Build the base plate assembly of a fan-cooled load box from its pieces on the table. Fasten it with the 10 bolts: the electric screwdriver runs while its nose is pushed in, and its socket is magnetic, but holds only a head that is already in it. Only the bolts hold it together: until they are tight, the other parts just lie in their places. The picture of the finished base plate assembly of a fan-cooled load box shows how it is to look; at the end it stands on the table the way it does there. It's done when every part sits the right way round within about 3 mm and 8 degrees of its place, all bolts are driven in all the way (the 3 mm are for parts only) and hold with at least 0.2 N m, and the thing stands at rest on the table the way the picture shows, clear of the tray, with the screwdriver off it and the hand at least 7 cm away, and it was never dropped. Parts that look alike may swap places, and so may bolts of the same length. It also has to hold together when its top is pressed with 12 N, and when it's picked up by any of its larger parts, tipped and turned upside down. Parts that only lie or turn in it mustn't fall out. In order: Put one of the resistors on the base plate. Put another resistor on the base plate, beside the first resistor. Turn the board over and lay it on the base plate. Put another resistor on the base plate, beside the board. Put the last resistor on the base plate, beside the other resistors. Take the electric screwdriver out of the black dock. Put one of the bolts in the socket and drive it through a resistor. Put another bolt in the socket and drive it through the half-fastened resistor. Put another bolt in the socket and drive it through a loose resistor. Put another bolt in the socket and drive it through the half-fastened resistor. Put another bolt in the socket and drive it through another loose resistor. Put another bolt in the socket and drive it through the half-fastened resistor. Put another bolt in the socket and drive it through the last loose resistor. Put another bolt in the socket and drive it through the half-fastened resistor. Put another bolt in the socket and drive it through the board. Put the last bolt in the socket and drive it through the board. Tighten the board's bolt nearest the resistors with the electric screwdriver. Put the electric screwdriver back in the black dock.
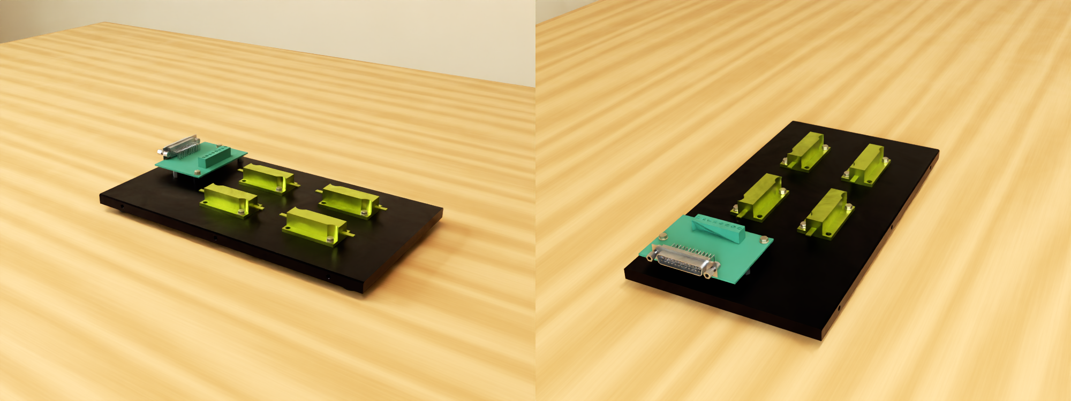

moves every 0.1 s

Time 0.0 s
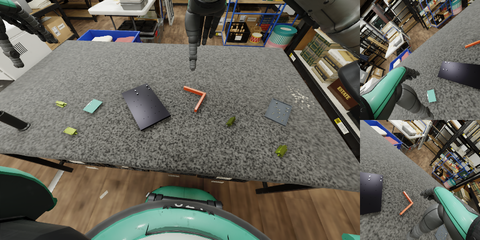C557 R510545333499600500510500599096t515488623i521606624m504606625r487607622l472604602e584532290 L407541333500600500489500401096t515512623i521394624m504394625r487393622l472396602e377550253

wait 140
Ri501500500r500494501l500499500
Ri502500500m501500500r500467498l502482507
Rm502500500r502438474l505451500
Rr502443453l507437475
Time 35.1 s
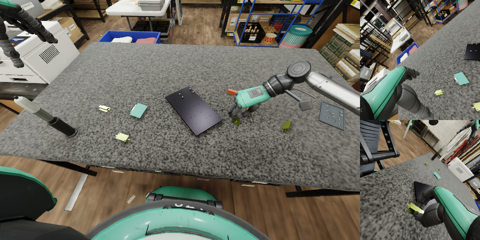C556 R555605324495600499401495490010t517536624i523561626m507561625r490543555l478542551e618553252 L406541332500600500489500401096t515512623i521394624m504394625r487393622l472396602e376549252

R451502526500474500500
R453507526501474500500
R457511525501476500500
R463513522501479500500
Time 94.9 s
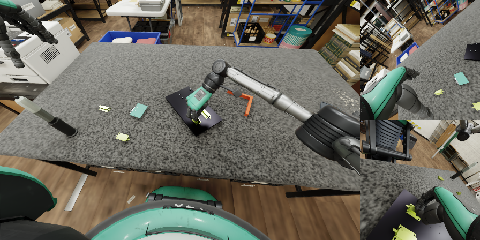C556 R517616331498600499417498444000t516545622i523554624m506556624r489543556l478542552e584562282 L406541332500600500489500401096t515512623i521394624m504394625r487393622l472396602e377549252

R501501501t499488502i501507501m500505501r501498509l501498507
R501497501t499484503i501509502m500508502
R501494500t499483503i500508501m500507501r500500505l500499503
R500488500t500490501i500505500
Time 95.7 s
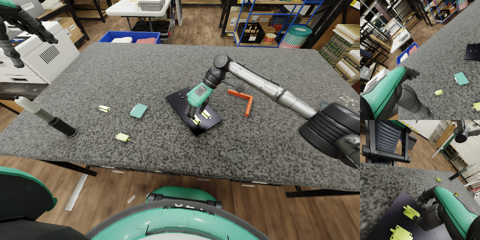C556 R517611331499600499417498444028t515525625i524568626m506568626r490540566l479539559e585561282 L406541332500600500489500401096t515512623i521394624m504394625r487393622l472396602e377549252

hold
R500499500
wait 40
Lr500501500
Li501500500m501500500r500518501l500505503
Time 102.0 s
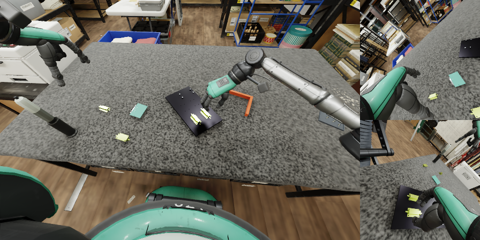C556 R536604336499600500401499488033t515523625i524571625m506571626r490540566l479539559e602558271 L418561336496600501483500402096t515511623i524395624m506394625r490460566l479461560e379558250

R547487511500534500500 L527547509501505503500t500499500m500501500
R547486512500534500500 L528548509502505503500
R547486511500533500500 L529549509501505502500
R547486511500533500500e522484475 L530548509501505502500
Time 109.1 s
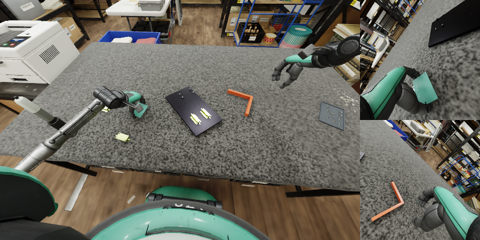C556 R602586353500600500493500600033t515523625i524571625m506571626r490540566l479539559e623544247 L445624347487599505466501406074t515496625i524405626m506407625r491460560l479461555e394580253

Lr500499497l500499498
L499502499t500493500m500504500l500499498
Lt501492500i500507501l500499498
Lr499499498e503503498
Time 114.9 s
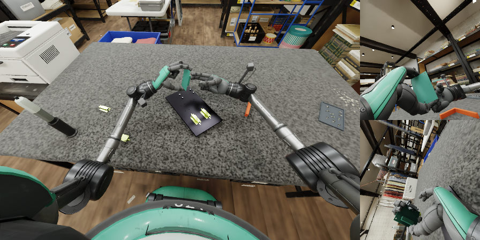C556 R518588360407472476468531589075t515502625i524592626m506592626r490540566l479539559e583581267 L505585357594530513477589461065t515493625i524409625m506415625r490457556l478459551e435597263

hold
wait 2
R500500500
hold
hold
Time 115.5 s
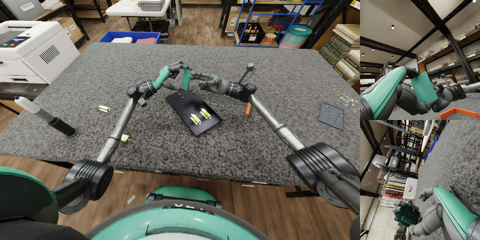C556 R518588360407472476468531589075t515502625i524592626m506592626r490540566l479539559e583581267 L505585357594531513477589460066t515493625i524409625m506415625r490457556l478459551e435597263

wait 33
R498499500
R494498499501500501500
R489496498502499502500e497500502
R484495497503499502500
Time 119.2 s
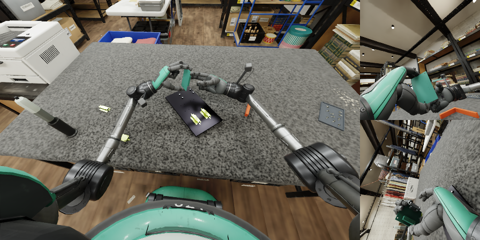C556 R515587360408471475467529590075t515502625i524592626m506592626r490540566l479539559e582581268 L505585357594531513477589460066t515493625i524409625m506415625r490457556l478459551e435597263

R482494497504499502500
R481495496 Lt502486499
R485496496
R489498496
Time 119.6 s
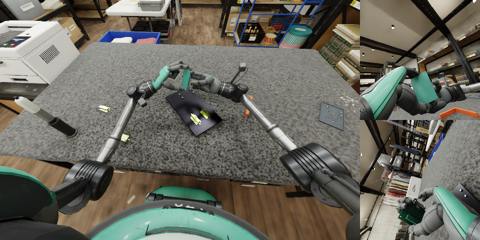C556 R509585358408471473466526590075t515502625i524592626m506592626r490540566l479539559e580582268 L505585357594530513477589460065t516492624i524409625m506415625r490457556l478459551e435597263

R494499498 Lt501487500
hold
R499499500
hold
hold
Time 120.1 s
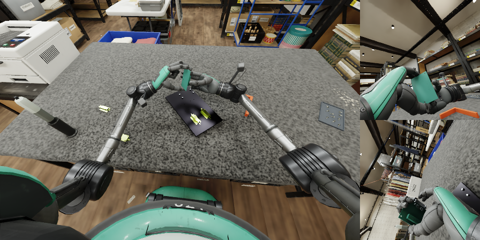C556 R507585358408471473466526590075t515502625i524592626m506592626r490540566l479539559e580582267 L505585357594531513477589460066t515493625i524409625m506415625r490457556l478459551e435597263

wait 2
R500499499501500501500
R499498498
hold
R499499499t500505500i500498500m500497499r500500499
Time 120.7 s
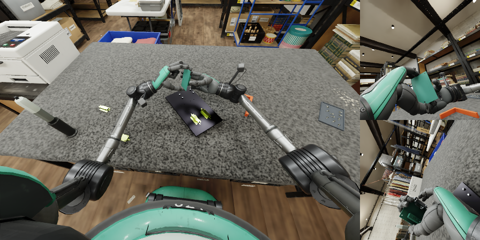C556 R507585358408470473465525591075t515502625i524592626m506592626r490540566l479539559e580583267 L505585357594531513477589460066t515493625i524409625m506415625r490457556l478459551e435597263

Rt500510500i499496500m500495499r500500497l500500498
Rt500512500i499494500m500494499l500500497
Rt500511500i500493500m500494500r500500497l501500497
Rt500494500i500501500m500502501r500500502l500500502
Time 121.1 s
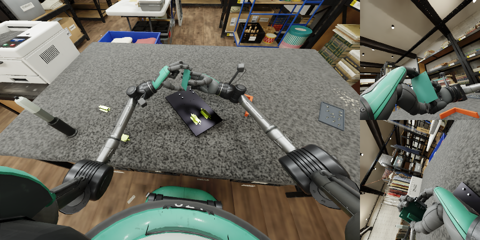C556 R507585358408470473465525591058t515513625i523586626m506586625r490540563l479539557e580583267 L505585357594531513477589460066t515493625i524409625m506415625r490457556l478459551e435597263

Rt500491500r500500502l500500502
Rt500489499i500504500m500504500
Rt500496500r500500501l500500501
hold
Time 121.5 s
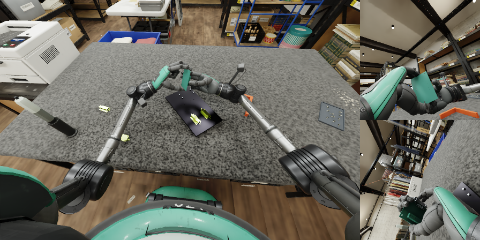C556 R507585358408470473465525591071t515503625i523589626m506589625r490540566l479539559e580583267 L505585357594531513477589460066t515493625i524409625m506415625r490457556l478459551e435597263

Rt500503500m500499500
Rt500507500i500498500m500497500r500500499l500500499
Rt500511500i500495500m500495500r500500497l500500497
Rt500511500i500494500m500494500
Ri500495500m500495500r500500497l501500497
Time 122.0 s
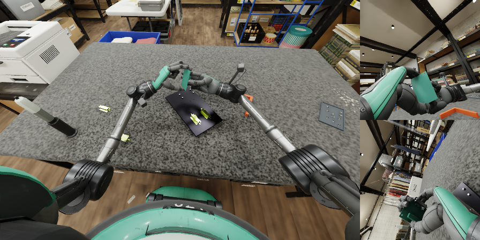C556 R507585358408470473465525591055t515513625i523584626m506584625r490540563l479539556e580583267 L505585357594531513477589460066t515493625i524409625m506415625r490457556l478459551e435597263

Rt500497500i501500500m500499500r500500502l500500502
Rt500497500i500496500r500500503l500500503
Ri500495500
hold
Rt500502500i500500499m500499500
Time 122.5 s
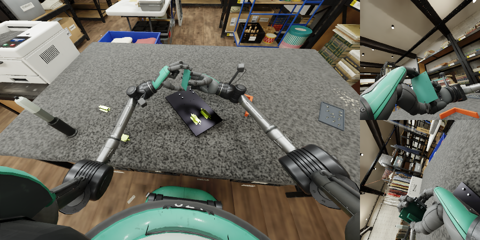C556 R507585358408470473466525591056t515511625i524581626m506583625r490540566l479539559e580583267 L505585357594530513477589460066t515493625i524409625m506415625r490457556l478459551e435597263

Rt500507500i500498500m500497500r500500499l500500499
Rt500508499m500496499r500500497l500500498
Rt501509499i500496500m500495499l500500497
Rt501509499i499493499m500495499r500500497
Rt501511499i499492499m500494499r500500497l501500498
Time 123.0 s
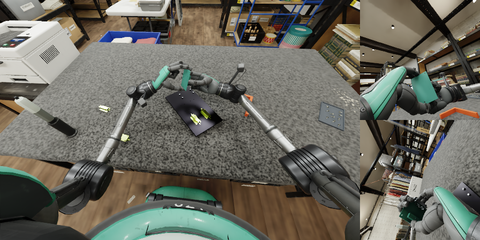C556 R507585358408470473465525591052t515514624i524581625m506581625r490540563l479539556e580583267 L505585357594530513477589460066t515493625i524409625m506415625r490457556l478459551e435597263

Rl501501498
Rr500500497l501501498
Rl500500498
Rr500501497l500500498
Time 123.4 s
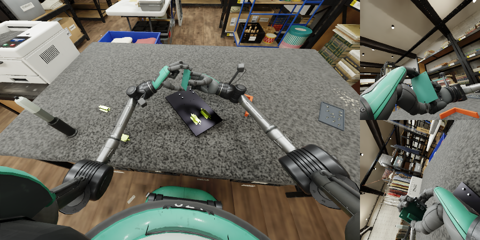C556 R507585358408470473465525591052t515513624i523580625m506580625r490540559l480540554e580583267 L505585357594531513477589460066t515493625i524409625m506415625r490457556l478459551e435597263

Rl500500498
hold
Rr499501498l500501499
L500500500t501491500i499507501m500501501
Rr499501499 Lt500497500i500502500m500501500
Rr500502499l500501499 Lt500501500i500499500m500499500
Lt500501500i500499500
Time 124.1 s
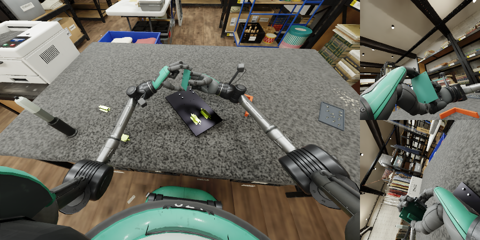C556 R507585358408470473465525591052t515513624i523580625m506580625r490542556l479541551e580583267 L505586357594530513477589460068t515494624i524408625m506415625r490457556l478459551e435597263

Rl500501499 Lt500502500i500498500m500498500
Lt500502500i500498500m500497500
Rm500495500 Lt500503500i500497500m500496500
hold
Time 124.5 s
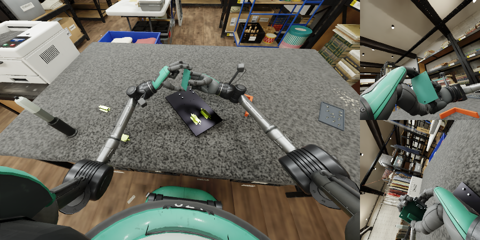C556 R507585358408470473465525591052t515513624i523580625m506580625r490543556l478542551e580583267 L505586357594531513477589460073t515496625i524405625m506412625r490457556l478459551e435597263

Lm500498500
Lt500501500i500502500m500497500r500501502l500501504
Rt500512499 Lt500504500i500501500m500495500r500502506l500501503
Lt500505500i499500500m500494500r500502505l501502506
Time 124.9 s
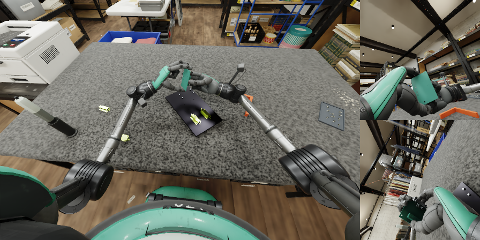C556 R507585358408470473465525591052t515513624i523580625m506580626r490543556l478542551e580583267 L505586357594531513477589460077t515499625i524405625m506408625r490458558l478460554e435597263

Lr500503504l501501504
Lr500502503l501501504
Lt500502500i500498500m500497500r500501503l500500502
Rt502511499 Lt500503500i500497500m500497500l500500502
Lr500500502
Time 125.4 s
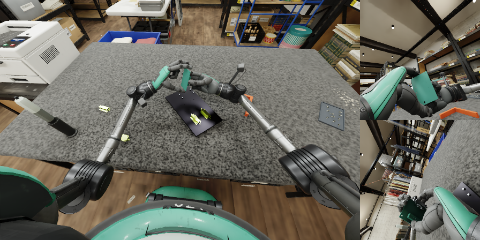C556 R507585358408470473465525591052t514513624i523580625m506580626r490543556l478542551e580583267 L505586357594531513477589460087t515504624i523402625m506402625r490461564l479461559e435597263

Lr500500502
Lt500502500i500498501m500497501r500499501
L497499499t500503500i500497501r500499501
Ri500494500 L494498499m500497500
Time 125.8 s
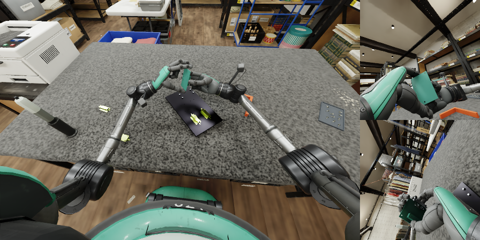C556 R507585358408470473465525591052t515513625i523580625m506580626r490543556l478542551e580583267 L505585357594531513477589460094t515508624i523398626m506399626r490460566l479461560e435597263

L489496499
L484494498
Ri500494499 L479492497
L477491496
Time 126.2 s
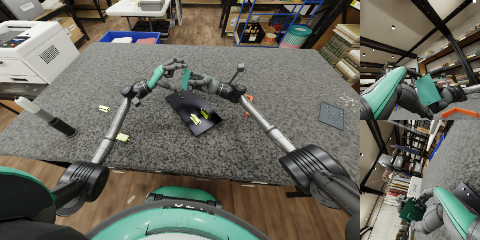C556 R507585358408470473465525591052t515513625i524580626m506580626r490543556l478542551e580583267 L499584356594531513477589460095t515509624i523399626m506398625r490460566l479461560e431597262

L477491497
L480493497
L487496499
L495498499
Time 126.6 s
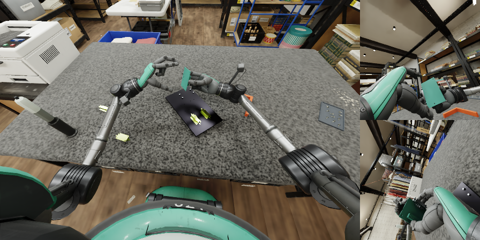C556 R507585358408470473465525591052t515513625i524580625m506580626r490543556l478542551e580583267 L491581355594531513477589460095t515509624i523399626m506398625r490460566l479461560e427596261

hold
hold
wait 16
Rm499495499
hold
